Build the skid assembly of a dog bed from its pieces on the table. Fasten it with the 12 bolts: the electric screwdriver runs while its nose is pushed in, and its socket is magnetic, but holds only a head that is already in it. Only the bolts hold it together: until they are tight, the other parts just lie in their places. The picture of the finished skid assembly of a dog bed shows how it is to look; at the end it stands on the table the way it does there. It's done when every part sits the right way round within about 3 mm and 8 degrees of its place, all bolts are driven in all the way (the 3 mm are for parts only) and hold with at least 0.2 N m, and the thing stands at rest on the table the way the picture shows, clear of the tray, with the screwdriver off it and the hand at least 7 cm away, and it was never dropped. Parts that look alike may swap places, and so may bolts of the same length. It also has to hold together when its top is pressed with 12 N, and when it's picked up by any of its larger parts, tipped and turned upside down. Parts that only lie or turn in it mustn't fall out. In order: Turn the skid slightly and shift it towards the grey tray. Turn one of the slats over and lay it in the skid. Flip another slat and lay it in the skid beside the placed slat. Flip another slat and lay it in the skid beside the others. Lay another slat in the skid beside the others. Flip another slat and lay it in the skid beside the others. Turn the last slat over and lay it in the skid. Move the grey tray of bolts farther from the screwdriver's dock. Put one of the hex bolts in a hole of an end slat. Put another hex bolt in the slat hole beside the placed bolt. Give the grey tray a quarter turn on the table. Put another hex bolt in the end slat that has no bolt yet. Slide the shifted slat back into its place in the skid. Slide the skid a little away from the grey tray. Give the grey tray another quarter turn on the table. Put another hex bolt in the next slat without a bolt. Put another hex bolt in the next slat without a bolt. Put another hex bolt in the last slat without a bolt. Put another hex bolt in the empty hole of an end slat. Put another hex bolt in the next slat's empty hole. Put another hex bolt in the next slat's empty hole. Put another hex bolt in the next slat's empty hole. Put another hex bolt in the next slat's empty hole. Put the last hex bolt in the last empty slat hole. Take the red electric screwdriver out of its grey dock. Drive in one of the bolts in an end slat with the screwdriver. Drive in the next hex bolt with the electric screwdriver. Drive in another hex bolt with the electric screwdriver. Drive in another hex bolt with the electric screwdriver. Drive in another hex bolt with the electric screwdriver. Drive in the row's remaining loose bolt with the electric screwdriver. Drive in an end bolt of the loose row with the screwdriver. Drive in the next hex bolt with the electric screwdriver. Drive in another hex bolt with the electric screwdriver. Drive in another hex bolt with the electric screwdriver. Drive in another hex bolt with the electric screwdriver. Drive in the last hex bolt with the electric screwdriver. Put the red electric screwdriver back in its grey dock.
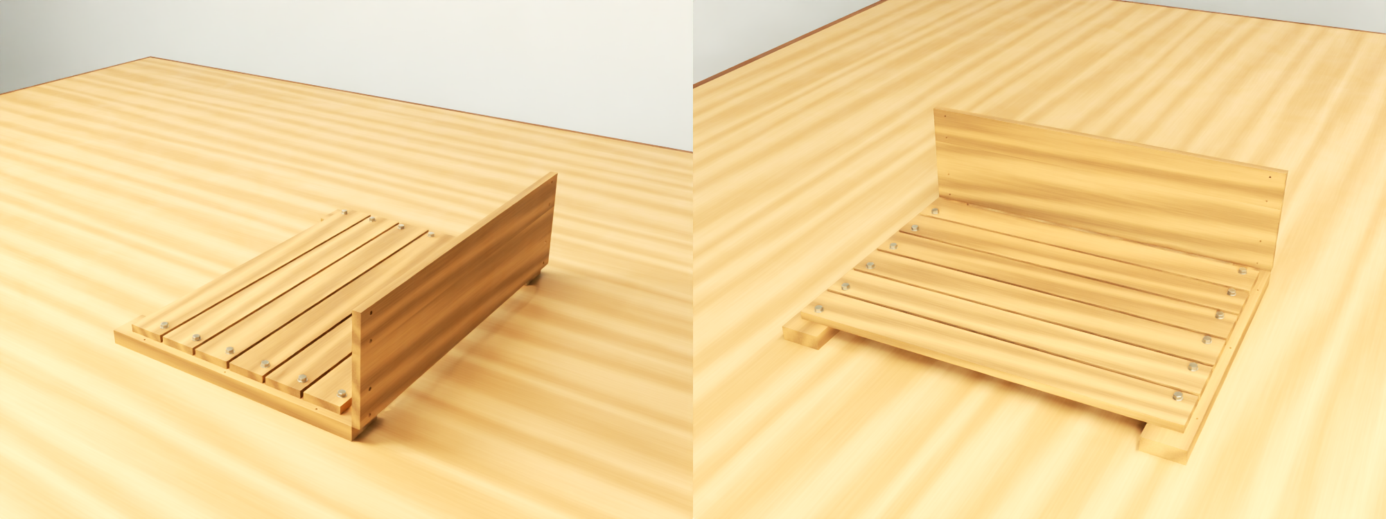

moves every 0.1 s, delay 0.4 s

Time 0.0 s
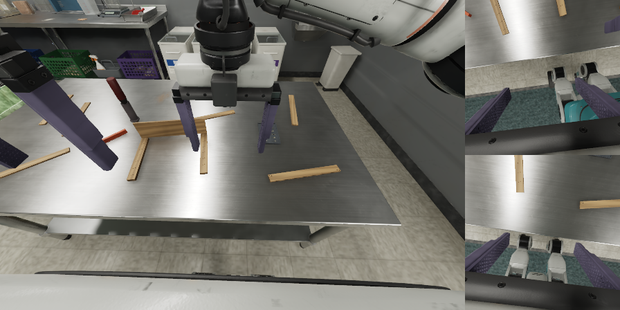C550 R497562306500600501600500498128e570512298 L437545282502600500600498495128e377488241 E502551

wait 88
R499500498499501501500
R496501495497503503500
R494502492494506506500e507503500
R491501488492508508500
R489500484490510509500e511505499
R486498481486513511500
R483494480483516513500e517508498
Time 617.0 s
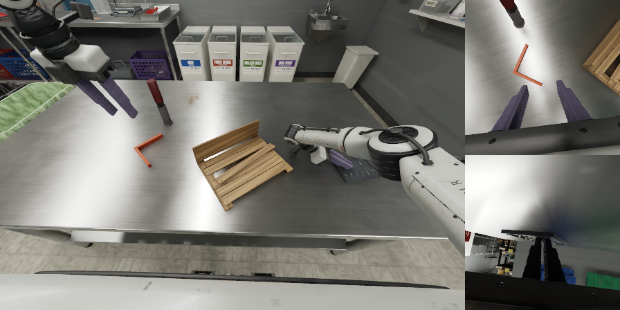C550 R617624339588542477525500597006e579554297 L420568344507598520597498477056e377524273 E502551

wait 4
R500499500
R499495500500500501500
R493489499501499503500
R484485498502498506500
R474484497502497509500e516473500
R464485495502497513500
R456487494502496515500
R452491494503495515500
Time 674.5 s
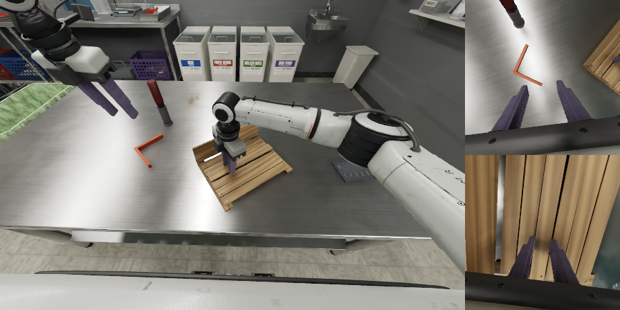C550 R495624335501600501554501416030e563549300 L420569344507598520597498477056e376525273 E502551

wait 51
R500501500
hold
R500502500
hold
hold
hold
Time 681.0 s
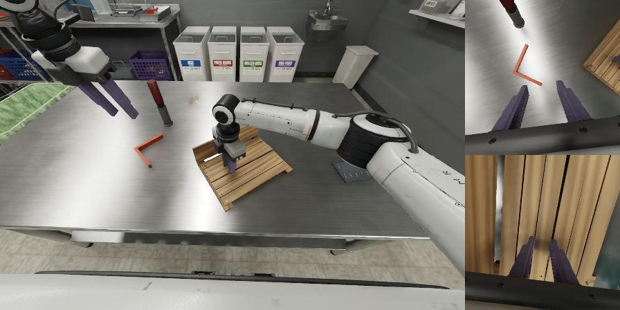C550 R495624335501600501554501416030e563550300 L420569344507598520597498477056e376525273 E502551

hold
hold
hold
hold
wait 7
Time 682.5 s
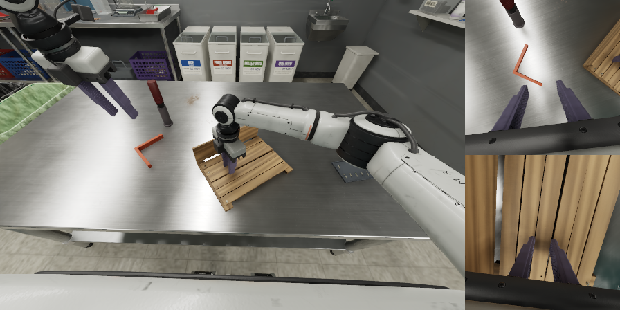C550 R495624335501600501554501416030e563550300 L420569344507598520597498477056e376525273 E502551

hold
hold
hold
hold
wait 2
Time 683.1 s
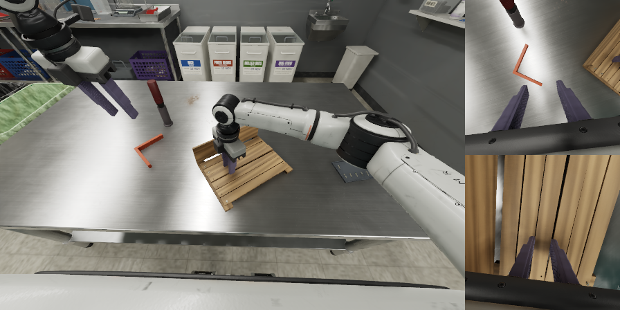C550 R495624335501600501554501416030e563550300 L420569344507598520597498477056e376525273 E502551

hold
hold
hold
hold
hold
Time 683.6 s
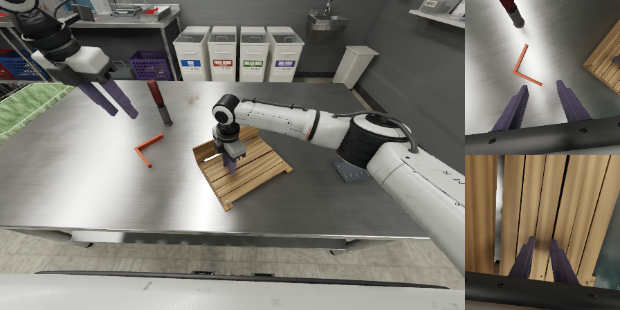C550 R495624335501600501554501416030e563550300 L420569344507598520597498477056e376525273 E502551

hold
hold
hold
hold
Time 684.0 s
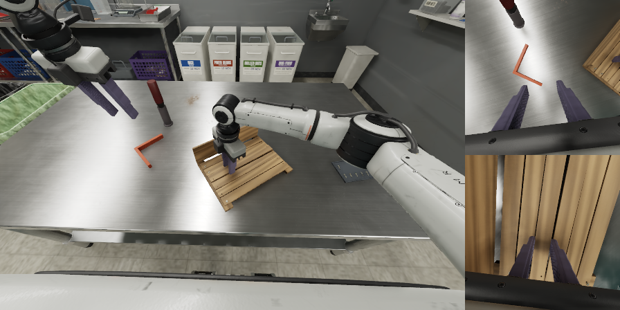C550 R495624335501600501554501416030e563550300 L420569344507598520597498477056e376525273 E502551

hold
hold
hold
hold
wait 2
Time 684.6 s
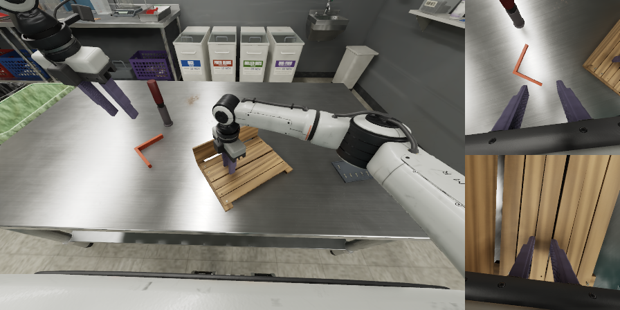C550 R495624335501600501554501416030e563550300 L420569344507598520597498477056e376525273 E502551

hold
hold
hold
hold
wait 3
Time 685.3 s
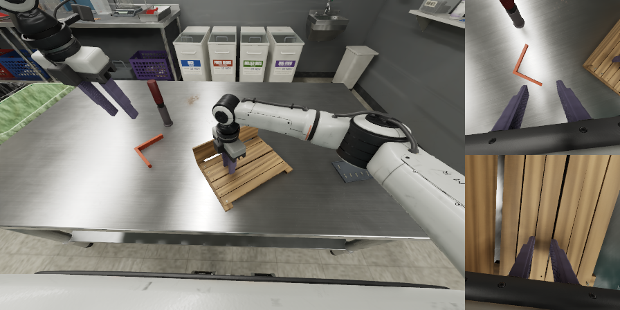C550 R495624335501600501554501416030e563550300 L420569344507598520597498477056e376525273 E502551

R499500499
hold
hold
hold
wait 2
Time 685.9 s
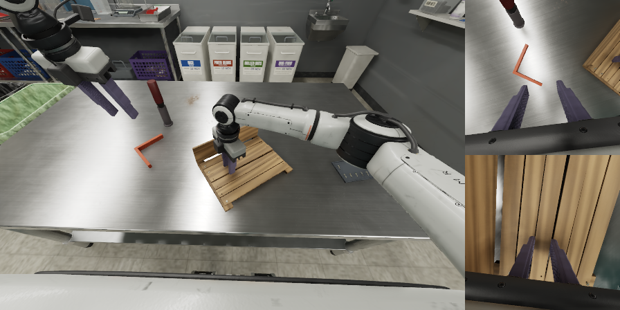C550 R495624335501600501554501416030e563550300 L420569344507598520597498477056e376525273 E502551

hold
hold
hold
hold
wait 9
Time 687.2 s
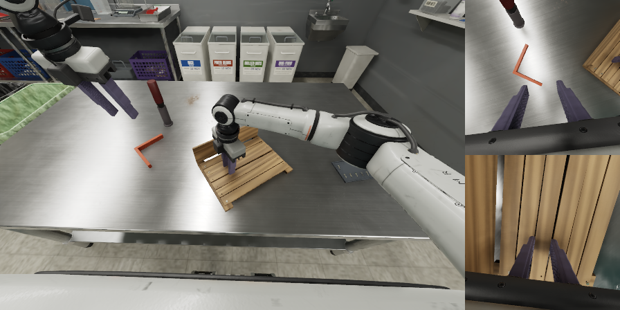C550 R495624335501600501554501416030e563550300 L420569344507598520597498477056e376525273 E502551

hold
hold
hold
hold
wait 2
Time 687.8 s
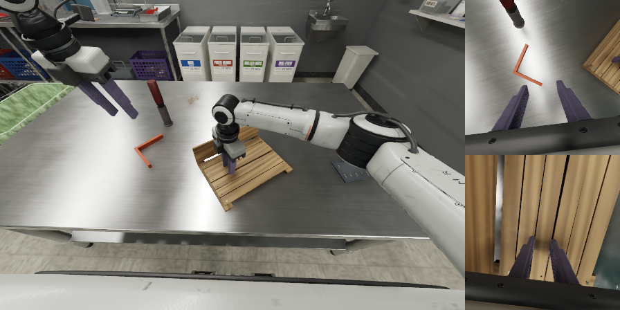C550 R495624335501600501554501416030e563550300 L420569344507598520597498477056e376525273 E502551

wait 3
R500500500500500500515
R500500500500500500509
hold
hold
R500497500
R500491500
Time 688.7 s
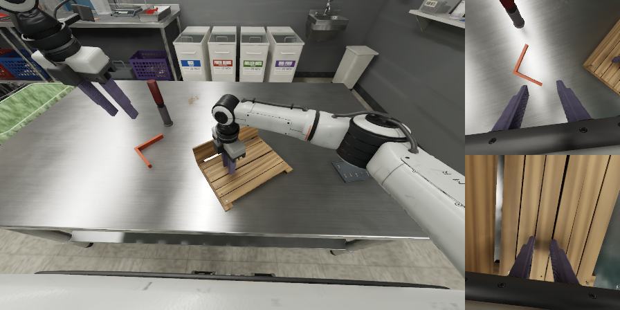C550 R495624335501600501554501416031e563550300 L420569344507598520597498477056e376525273 E502551

R501482499501500500517
R503474498503500499500
R505467498505501498500
R507463497507501497500
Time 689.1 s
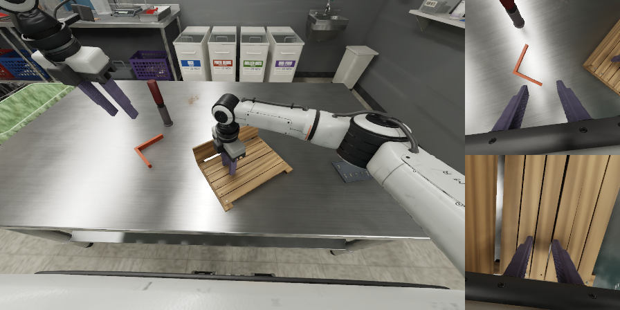C550 R495623334501600501554501416039e563549300 L420569344507598520597498477056e376525273 E502551

R507465497508501496500
R506473497506501497500e504481501
R504482497504501498500
hold
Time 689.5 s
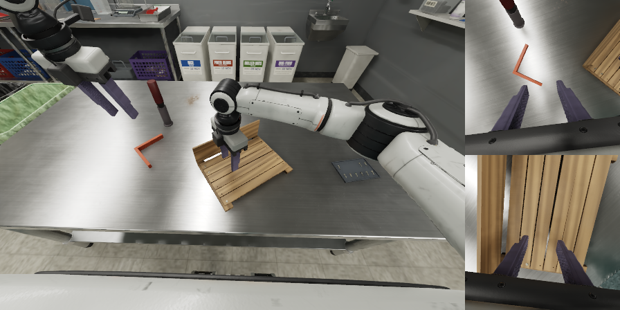C550 R497609333503600509554506416056e567542301 L420569344507598520597498477056e376525273 E502551

hold
R500500501
hold
hold
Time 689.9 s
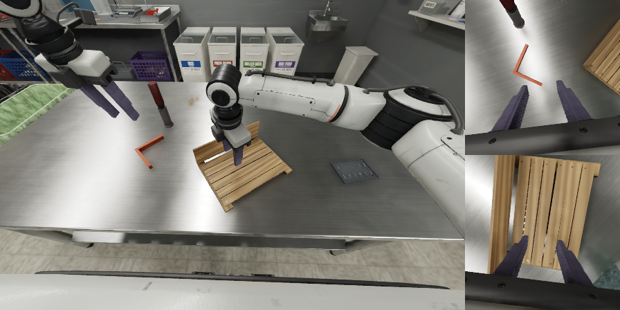C550 R499602332506598516553510416056e568538302 L419570344507598520597498477056e376525273 E502551

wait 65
R502500500500500500460
R506500502499500500460
R513500504498499500460
R523502507497499501460
